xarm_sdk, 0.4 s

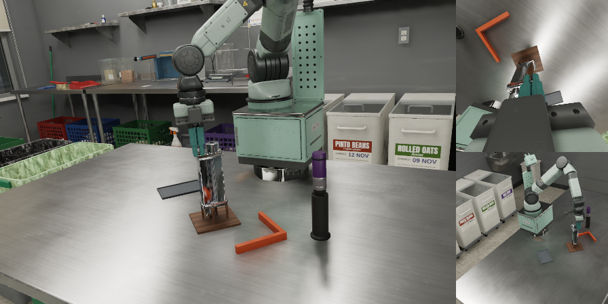R 440 -32 214, 2 1 -100, 64 -77 0, 6. Camera 1164 505 480, -81 -50 -29, -50 86 -9
arm.set_servo_cartesian([439.9, -32.1, 214.0, 180.0, -1.3, 39.9])
arm.set_gripper_position(55)

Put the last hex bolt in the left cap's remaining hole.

arm.set_servo_cartesian([440.0, -32.4, 213.6, 179.9, -1.8, 39.8])
arm.set_gripper_position(118)
